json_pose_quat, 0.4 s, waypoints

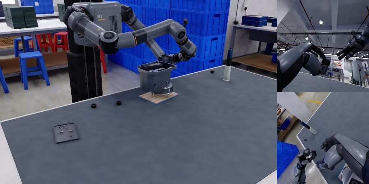R 556 208 261, -60 66 -45, 77 33 -54, 49, tips 17 14 124, 27 79 125, 6 79 125, -13 40 66. L 520 310 188, 72 -68 -13, -49 -37 -79, 11, tips 17 -28 123, 25 -65 124, 6 -45 63, -14 -43 56. Base. Camera 1235 -1138 613, -56 73 -39, 79 61 0
{"right": {"position": [0.556, 0.208, 0.261], "rotation": [0.523, -0.578, -0.625, -0.048], "gripper": 0.049, "thumb": [0.017, 0.014, 0.124], "index": [0.027, 0.079, 0.125], "middle": [0.006, 0.079, 0.125], "ring": [-0.013, 0.040, 0.066]}, "left": {"position": [0.520, 0.310, 0.188], "rotation": [0.056, -0.501, 0.558, -0.659], "gripper": 0.011, "thumb": [0.017, -0.028, 0.123], "index": [0.025, -0.065, 0.124], "middle": [0.006, -0.045, 0.063], "ring": [-0.014, -0.043, 0.056]}, "base": [0.000, 0.000, 0.000]}

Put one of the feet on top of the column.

{"right": {"rotation": [0.522, -0.579, -0.625, -0.048], "index": [0.026, 0.080, 0.125], "middle": [0.006, 0.080, 0.125]}, "left": {"position": [0.521, 0.278, 0.213], "rotation": [0.054, -0.434, 0.476, -0.763], "gripper": 0.000, "thumb": [0.020, -0.040, 0.120], "index": [0.024, -0.053, 0.121], "ring": [-0.013, -0.043, 0.056]}}
